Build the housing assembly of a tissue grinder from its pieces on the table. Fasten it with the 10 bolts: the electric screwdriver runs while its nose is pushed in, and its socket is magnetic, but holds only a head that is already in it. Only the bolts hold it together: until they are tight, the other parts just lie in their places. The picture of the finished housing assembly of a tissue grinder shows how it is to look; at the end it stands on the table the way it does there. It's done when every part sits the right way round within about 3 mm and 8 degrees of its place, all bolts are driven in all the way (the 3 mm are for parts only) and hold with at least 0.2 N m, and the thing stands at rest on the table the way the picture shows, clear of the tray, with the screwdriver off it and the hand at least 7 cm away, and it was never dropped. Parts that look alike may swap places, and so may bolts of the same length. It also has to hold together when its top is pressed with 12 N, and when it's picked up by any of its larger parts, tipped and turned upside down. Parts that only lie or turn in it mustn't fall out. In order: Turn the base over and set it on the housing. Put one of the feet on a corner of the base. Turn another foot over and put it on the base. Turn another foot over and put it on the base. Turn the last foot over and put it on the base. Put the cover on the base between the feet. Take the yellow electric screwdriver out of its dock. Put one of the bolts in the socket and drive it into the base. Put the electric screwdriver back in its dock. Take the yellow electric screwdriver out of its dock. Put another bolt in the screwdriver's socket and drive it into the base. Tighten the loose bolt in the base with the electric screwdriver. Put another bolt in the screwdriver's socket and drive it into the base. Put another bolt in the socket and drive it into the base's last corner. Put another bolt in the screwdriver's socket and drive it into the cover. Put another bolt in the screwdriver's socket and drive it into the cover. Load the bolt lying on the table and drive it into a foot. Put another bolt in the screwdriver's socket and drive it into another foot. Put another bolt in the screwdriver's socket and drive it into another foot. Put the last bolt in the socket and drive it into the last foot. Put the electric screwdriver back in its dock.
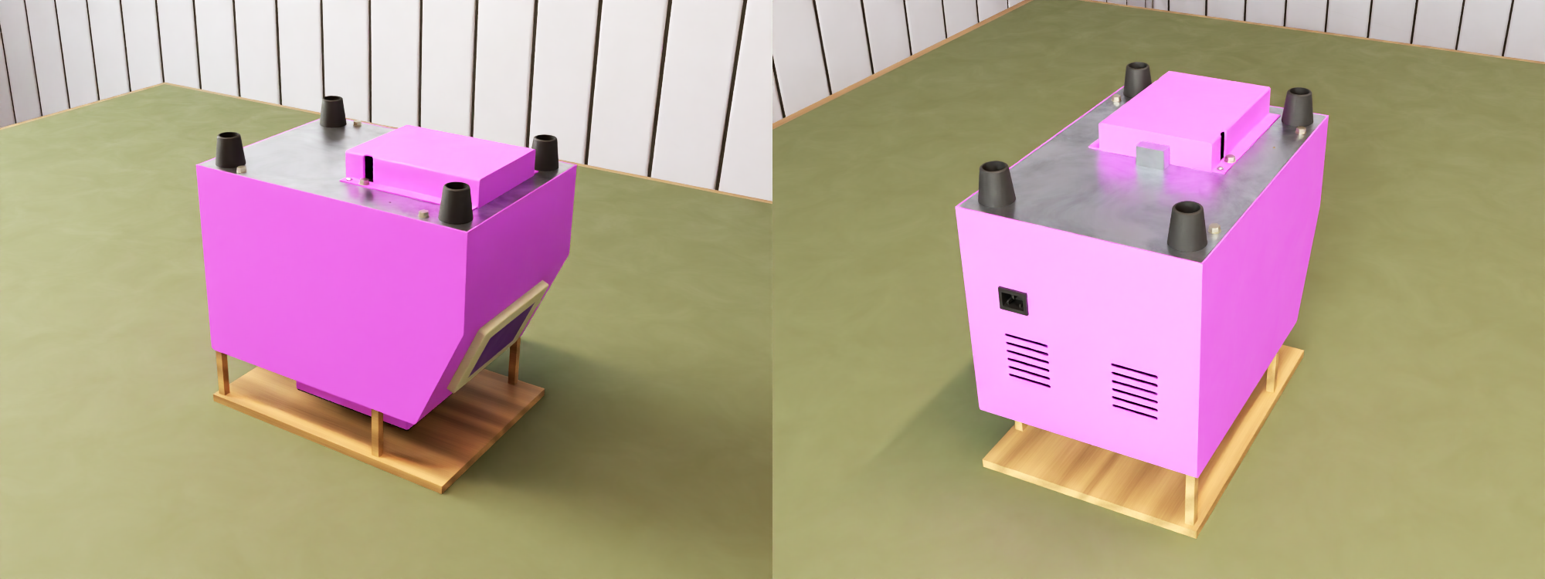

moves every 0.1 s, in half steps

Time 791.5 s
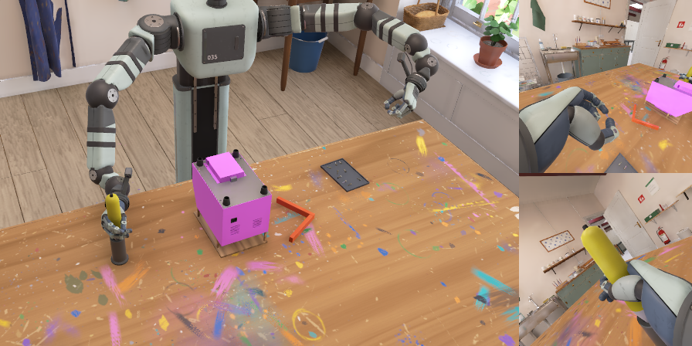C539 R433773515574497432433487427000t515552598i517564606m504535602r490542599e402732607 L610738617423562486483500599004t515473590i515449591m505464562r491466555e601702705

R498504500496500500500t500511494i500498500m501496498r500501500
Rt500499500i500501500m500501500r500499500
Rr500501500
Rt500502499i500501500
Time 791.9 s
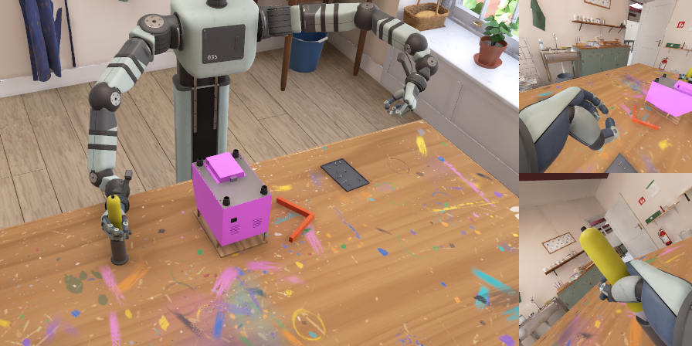C539 R433774515574495433433485428000t515548600i517565606m503536602r490543599e403734607 L610738617423562486483500599004t515473590i515449591m505464562r491466555e601702705

Rt500502499i500501500m500501500r500502500
Rt500501499i500502500m500502500r500503500
R498498502t499493501i500506500m499508501r500507501
Rt498478503i501509500m499519503r500510502
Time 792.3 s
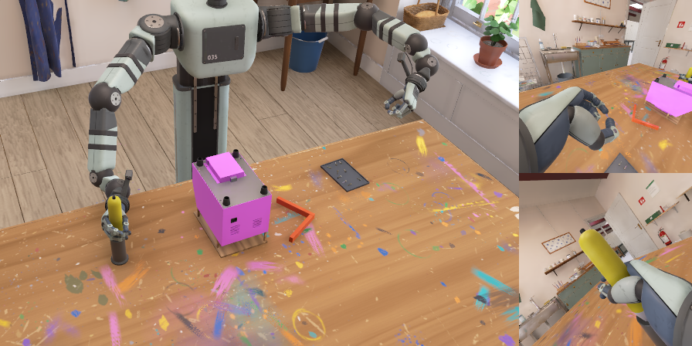C539 R433774515574495432433485428000t515546600i517568606m503540602r490547600e403734607 L610738617423562486483500599004t515473590i515449591m505464562r491466555e601702705

Rt498468503i501512499m499525502r500514502
Rt498472502i501510499m500519501r500514502
Rt499482501i500509499m501513500r500514501
Rt500489501i500507500m501509501r500513500
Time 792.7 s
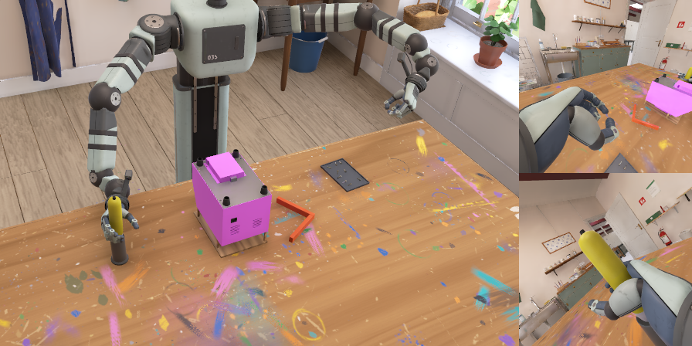C539 R433774515574495433433485428043t513516603i518580605m503563604r490562602e403734607 L610738617423562486483500599004t515473590i515449591m505464562r491466555e601702705

Rt500490501i500505500m500510501r500512500
Rt500489501i500504500m500511501r500511500
Rt500490500i500503499m500510500r500509500
hold
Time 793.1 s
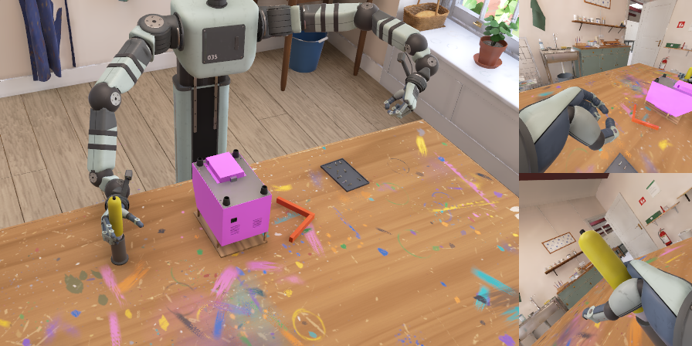C539 R433774515574495433433485427070t513501605i518589604m503578606r490578602e403734607 L610738617423562486483500599004t515473590i515449591m505464562r491466555e601702705

hold
hold
Ri500504499
hold
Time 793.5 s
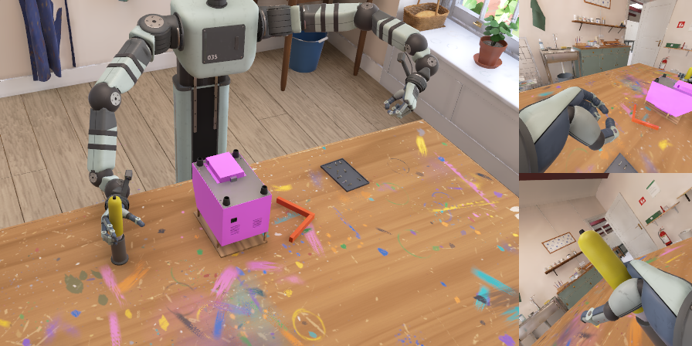C539 R433774515574495433433485427073t513498604i518588605m503581605r490581602e403734607 L610738617423562486483500599004t515473590i515449591m505464562r491466555e601702705

hold
Ri500501500
hold
Ri500499500
hold
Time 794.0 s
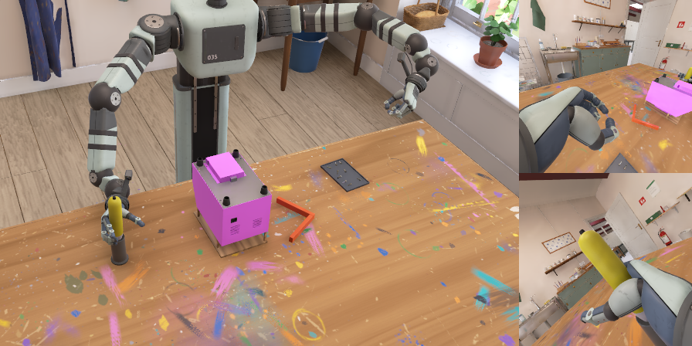C539 R433774515574495433433485427073t513498604i518588605m503581605r490581602e403734607 L610738617423562486483500599004t515473590i515449591m505464562r491466555e601702705

hold
hold
Ri500504499
Ri500505498
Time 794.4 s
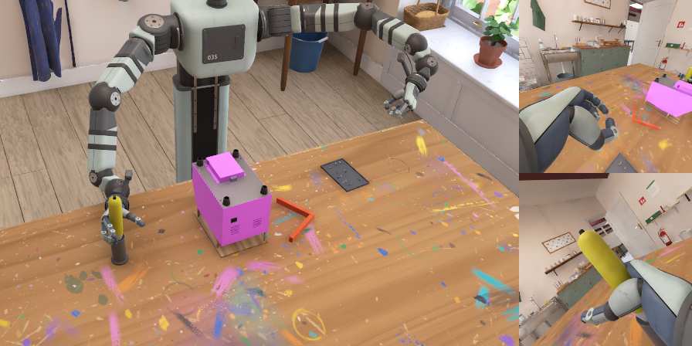C539 R433774515574495433433485427073t513498604i518587605m503581605r490581602e403734607 L610738617423562486483500599004t515473590i515449591m505464562r491466555e601702705

hold
Ri500502499
hold
hold
Ri500503499
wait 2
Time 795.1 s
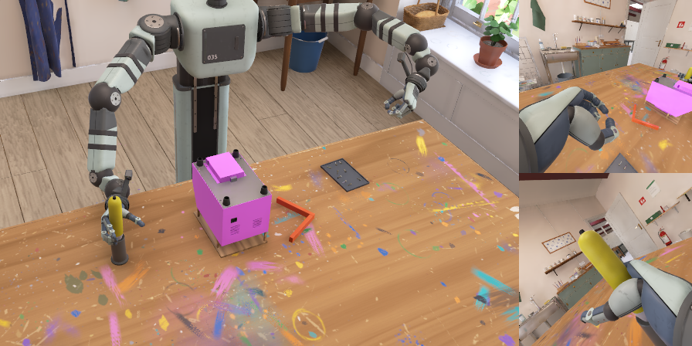C539 R433774515574495433433485427073t513498604i518588605m503581605r490581602e403734607 L610738617423562486483500599004t515473590i515449591m505464562r491466555e601702705

hold
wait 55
R498498502502500500500
R498498502504500500500
R498498500508500499500
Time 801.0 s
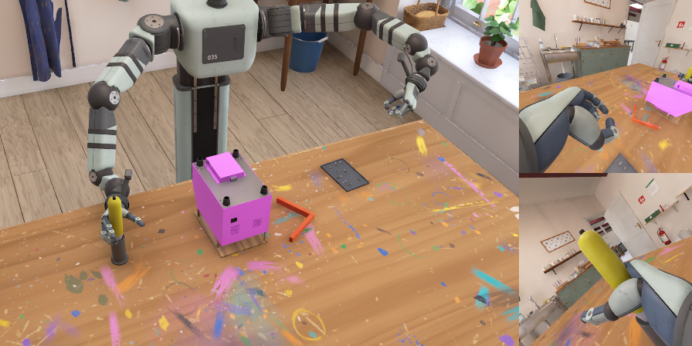C539 R433774515574497433433487427074t513498604i518588605m503581605r490581602e402733607 L610738617423562486483500599004t515473590i515449591m505464562r491466555e601702705

R498498500508500499500
R496498500508500497500
R496500500510500497500i500499500e486490503
R498498500510500499500
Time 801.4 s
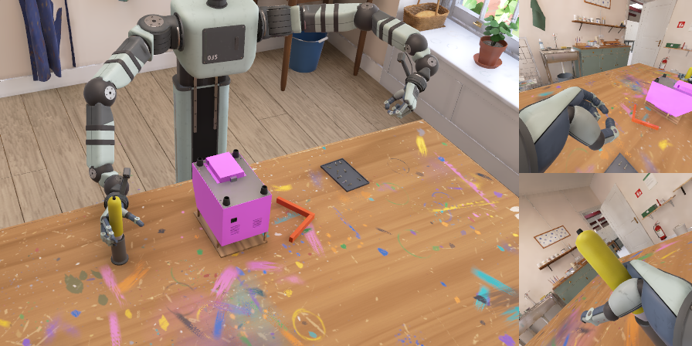C539 R432774514574500432433493427072t513498604i517586605m503581605r490581602e400730608 L610738617423562486483500599004t515473590i515449591m505464562r491466555e601702705

R498498500510500499500i500499500
R498498500508500499500i500501500
R500498500506500499500i500501500
R500498498506500499500i500500499
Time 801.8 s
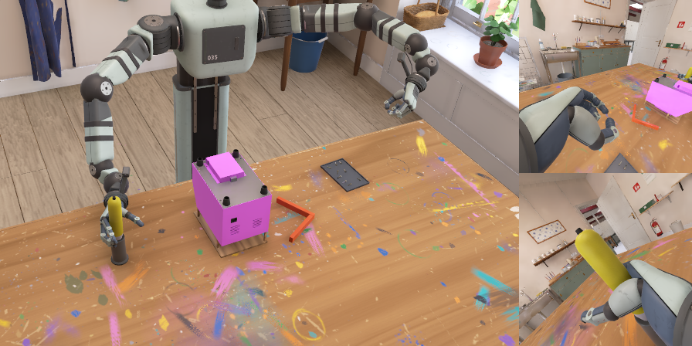C539 R432774514574504432432498426072t513498604i517585606m503581605r490581602e398727608 L610738617423562486483500599004t515473590i515449591m505464562r491466555e601702705

R500498498
R500500500i500498500
Ri500498500
hold
R500498502i500498500
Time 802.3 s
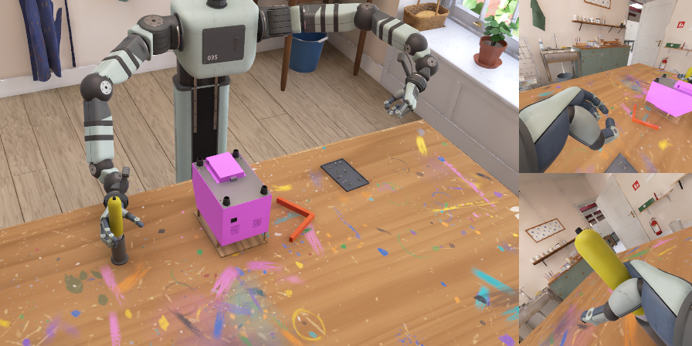C539 R432774513574504432432498426070t513498604i517581606m503581605r490581602e398727608 L610738617423562486483500599004t515473590i515449591m505464562r491466555e601702705

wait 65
Rt500502500i500499500m500498500r500498500
Rt500505500i500496500m500495500r500495500
Rt500505500r500495500
Rt500505500i500496500m500495500r500495500
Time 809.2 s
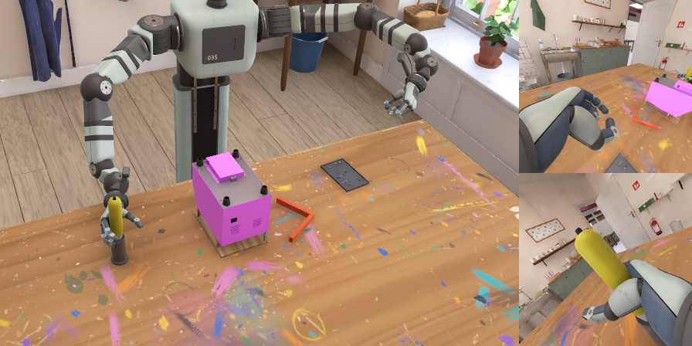C539 R432774513574504433433498426062t513502604i517577606m503577605r490577602e398727608 L610738617423562486483500599004t515473590i515449591m505464562r491466555e601702705

Rt500505500i500496500m500495500r500495500
Rt500505500i500496500m500495500r500495500
Rt500505500i500496500m500495500r500495500
Rt500505500i500496500m500495500r500495500
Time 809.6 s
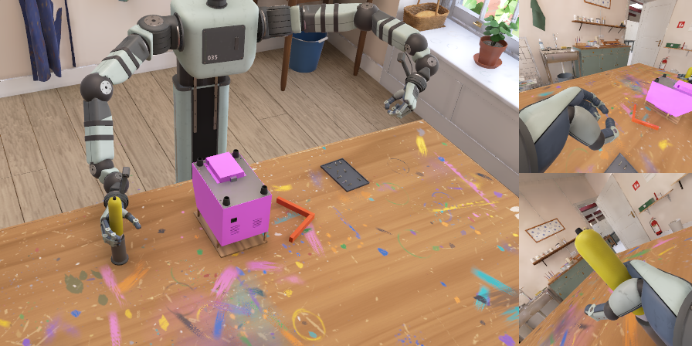C539 R432774513574504433433498426050t513509604i517572606m503570605r490570602e398727608 L610738617423562486483500599004t515473590i515449591m505464562r491466555e601702705

Rt500504500i500496500m500495500r500495500
Rt500504500i500496500m500495500r500495500
Rt500504500i500496500m500495500r500495500
Rt500504500i500495500m500495500r500495500
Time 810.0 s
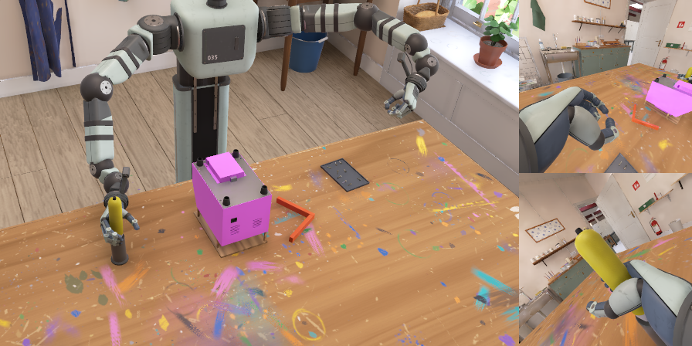C539 R432774513574504433433498426040t513513604i517567606m503564605r490564602e398727608 L610738617423562486483500599004t515473590i515449591m505464562r491466555e601702705

Rt500504500i500495500m500495500r500495500
Rt500504500i500495500m500495500r500495500
Rt500504500i501494500m500495500r500495500
Rt500504500i501494500m500495500r500495500
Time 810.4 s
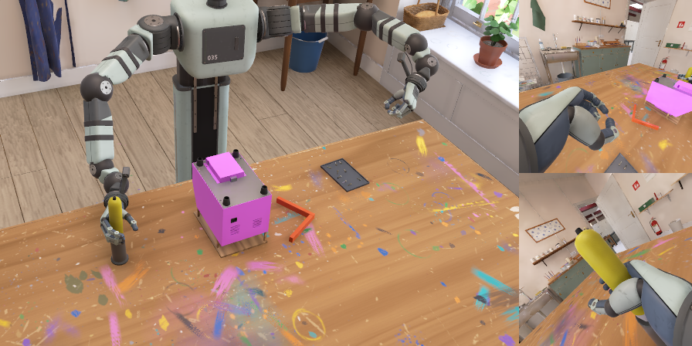C539 R432774513574504433433498426028t513518604i518560606m503557605r490557602e398727608 L610738617423562486483500599004t515473590i515449591m505464562r491466555e601702705

Rt500504500i500494500m500495500r500495500
Rt500504500i500494500m500494500r500495500
Rt500505500i500494500m500494500r500495500
Rt500505500i500494500m500494500r500495500
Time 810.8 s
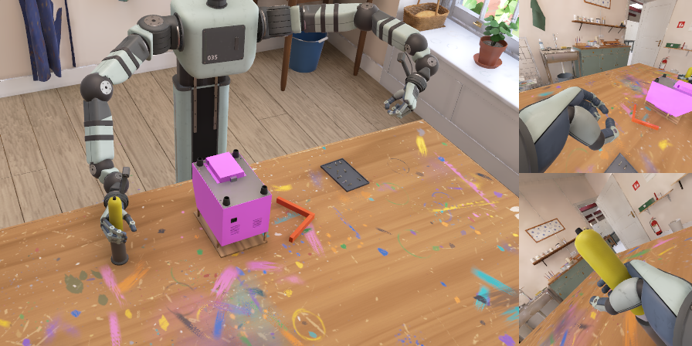C539 R432774513574504433433498426016t513523605i518552606m503550606r490551602e398727608 L610738617423562486483500599004t515473590i515449591m505464562r491466555e601702705

Rt500505500i500494500m500494500r500495500
Rt500505500i500494500m500494500r500495500
Rt500505500i500493500m500494500r500495500
Rt500508497i499494497m500498498r500494500
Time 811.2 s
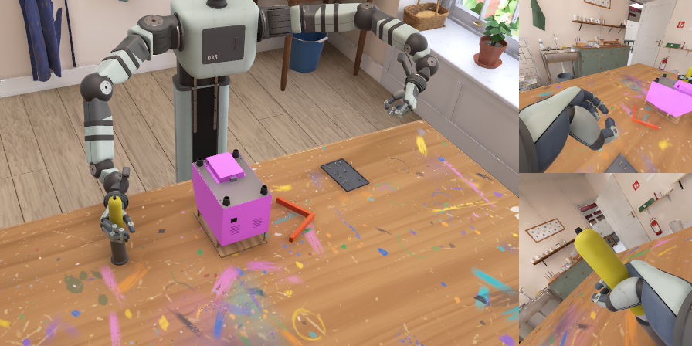C539 R432774513574504433433498426006t513528605i518547607m503544606r490546602e398727608 L610738617423562486483500599004t515473590i515449591m505464562r491466555e601702705

Rt502521491i499487493m500496496
Rt504532482i499481488m501493494
Rt504527484
Rt505522487i499483491m500494497r500499500
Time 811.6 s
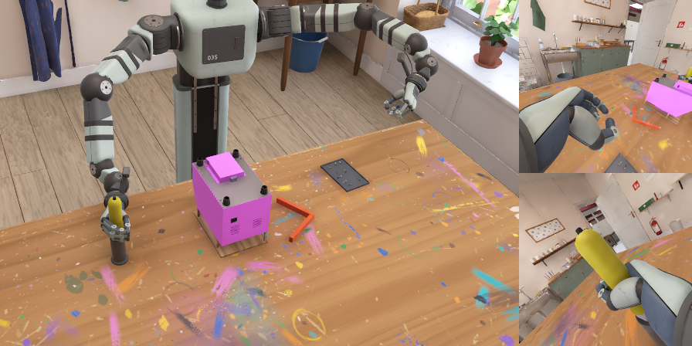C539 R433774513574504432432498426000t512540600i517543603m505541602r490541602e398727608 L610738617423562486483500599004t515473590i515449591m505464562r491466555e601702705

Ri499481490m500493497r500498500
Ri499480489
Ri499480489m500493497r500498499
Rt504521488r501494497
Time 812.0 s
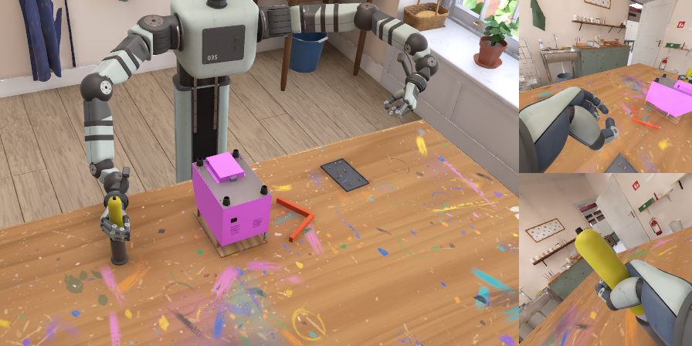C539 R432774513574504432432498426000t513539600i518542604m504540603r490540602e398727608 L610738617423562486483500599004t515473590i515449591m505464562r491466555e601702705

Rr501494497
Rt506522488i498480489m502494497r501496498
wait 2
Rt506522487i498479488m502493497r500500501
hold
Rt506523487i498478487r500499500
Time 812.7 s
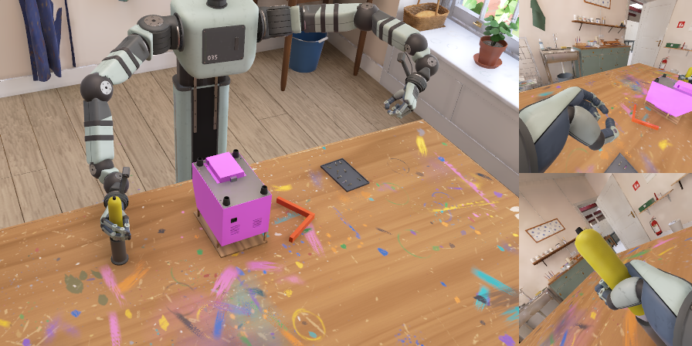C539 R432774513574504433433498426000t512540601i517541604m503537603r490536600e398727608 L610738617423562486483500599004t515473590i515449591m505464562r491466555e601702705

Rr500498498
Rr501497498
Rr500499499
Rt507523487i498477487
hold
hold
Rm502494496
hold
hold
Ri498476486
hold
Rr500500501
hold
Rr501499500
Ri498476485r501498499
hold
hold
Rt508523488
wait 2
R498496502t508523487i498477486
R498494502i498477487
R498488502i498477486
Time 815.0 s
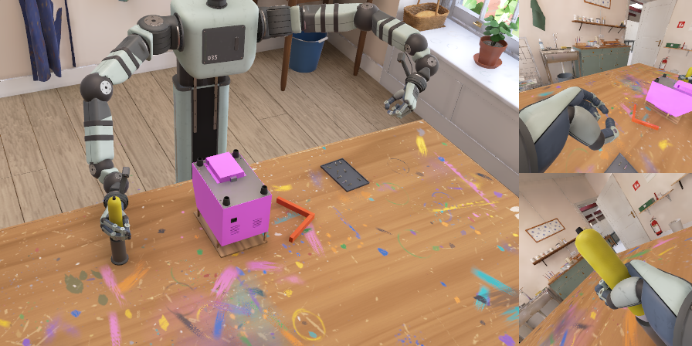C539 R432774513574504433433498426000t512539601i518542605m503537603r490535601e398727608 L610738617423562487483500599004t515473590i515449591m505464562r491466555e601702705

R498482504498500498500i498477487
R498478504498500496500t508522488
R498476502498500496500i498476486
R496476502498500496500i498477486
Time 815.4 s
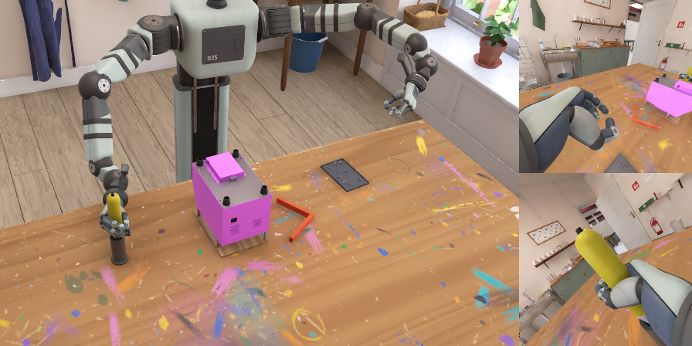C539 R432771513574501433433499426000t513540601i518542605m503536602r490535600e396725608 L610738617423562487483500599004t515473590i515449591m505464562r491466555e601702705

R496480502498500496500
R496486502498500498500i497475485
R498488502498500498500i497475485
hold
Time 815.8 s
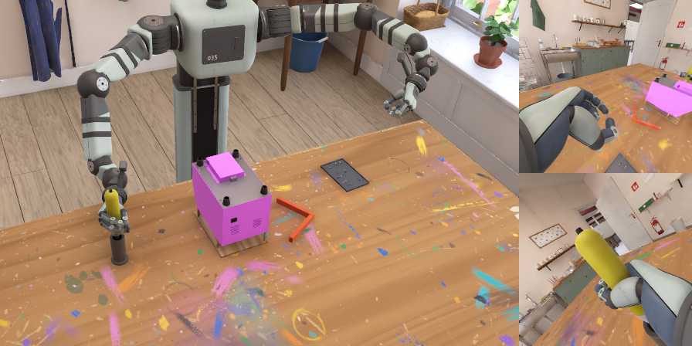C539 R432768513574498433432499426000t512540601i518542605m503536602r490535600e396724608 L610738617423562486483500599004t515473590i515449591m505464562r491466555e601702705

Rt508521488i497477486
hold
Rt508521489
Ri497475485
hold
Ri497477486
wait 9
Ri497476486
hold
hold
hold
Ri497475485
hold
hold
hold
hold
hold
hold
Ri497475484
hold
hold
Rt509521489
hold
hold
Ri497476485
hold
hold
hold
hold
hold
hold
Ri497475484
hold
hold
hold
Rr500498499
hold
Rr500499499
Rr500501500
hold
hold
Rr501499499
hold
hold
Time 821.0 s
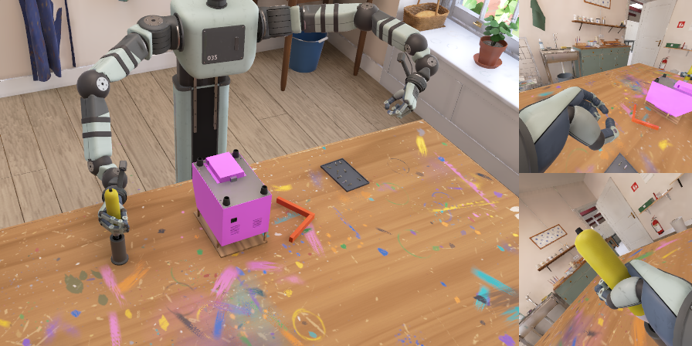C539 R432768513574498432432499426000t512539601i518541604m503536602r491535600e396725608 L610738617423562487483500599004t515473590i515449591m505464562r491466555e601702705

hold
hold
hold
hold
hold
Ri497474483
Rt509521488
hold
hold
hold
Rt509521489r500501500
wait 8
Rt510522488
hold
hold
hold
hold
hold
Rr499501500
hold
hold
Rt509521489
Rr501499500
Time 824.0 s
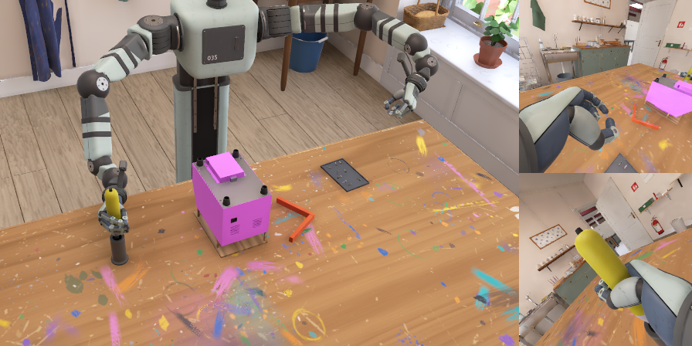C539 R432768513574498432432499426000t512539601i518541604m503536602r490537599e396725608 L610738617423562487483500599004t515473590i515449591m505464562r491466555e601702705

hold
hold
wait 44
R498490502 L498500504500504498500
R498482502 L496504504500508496500
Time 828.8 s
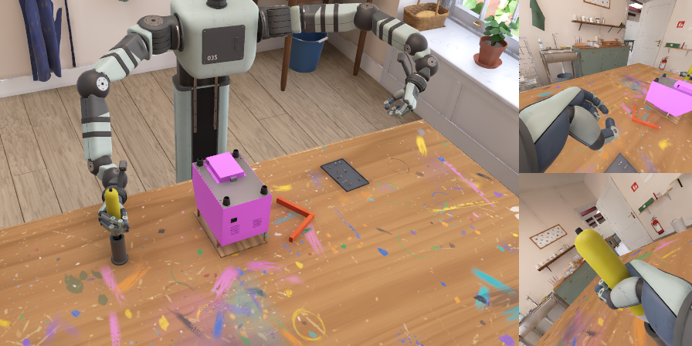C539 R432767513574498432432499426000t512539601i518541604m503536602r491536600e395724609 L610738617423562487484500599004t515473590i515449591m505464562r491466555e601702705

R500468502 L492512503499514494500
R500454504 L487520505499522490500
R498440502 L485526508498530486500
R498432504 L481528508498536484500
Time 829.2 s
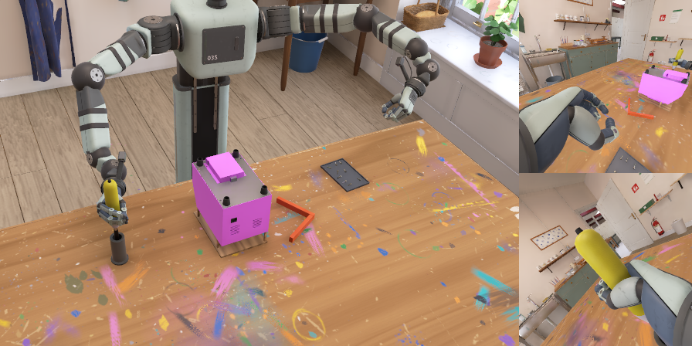C539 R432759513574498432432499426000t512539601i518541604m503536602r491536600e392718610 L608743618426568499500502600004t515473590i515449591m505464562r491466555e600700699

R503428506 L479532508498538482500
R507430507 L479532506496538482500
R518434514500494500500 L481532508494538483500
R533438525500490500500 L481532508494538483500
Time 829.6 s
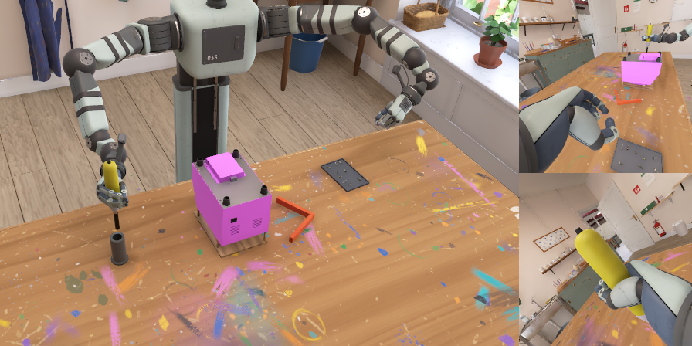C539 R433744515575498433433499425000t512539601i518541604m503536602r491536600e386710614 L604750619438577517528502596004t515473590i515449591m505464562r491466555e597699690

R550446535500486502500 L481532510492538485500
R565454543500484502500 L481532510492538485500
R574458548500482500500i497474482 L481534510490538485500
R576458550500480500500 L481532510488538485500
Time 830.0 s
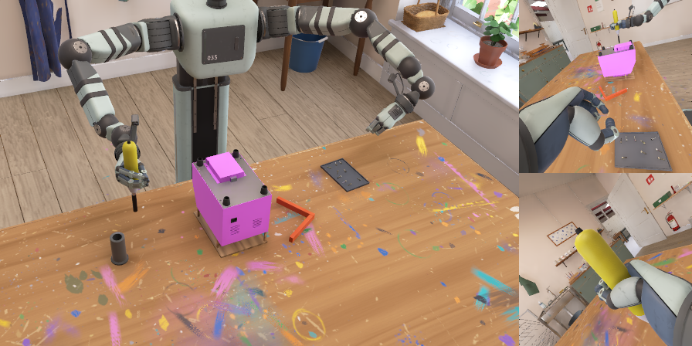C539 R447734523582498442442499418000t512539601i518541604m503536602r491536600e383705617 L601758621454585527555503583004t515473590i515449591m505464562r491466555e594698684

R576458550500480502500i497473481e500488502 L479532510489538487500
R576458550500480502500i497474482 L479532510489538489500
R574460550500480500500 L479534510487538489500
R576458550500480500500 L481534510485538490500
